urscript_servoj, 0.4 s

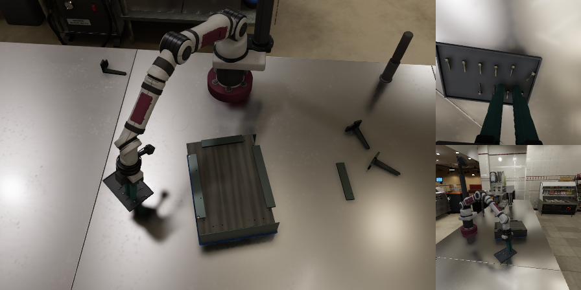R joints 29 61 68 -15 46 1, 488 -280 16, 16 -13 -98, 63 77 0, 13. Camera 981 36 1108, -54 -5 -84, -8 100 0
servoj([0.5052, 1.0697, 1.1845, -0.2649, 0.7989, 0.0133])
rq_move(214)

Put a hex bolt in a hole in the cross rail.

servoj([0.5041, 1.0747, 1.1779, -0.2657, 0.8010, 0.0139])
rq_move(255)
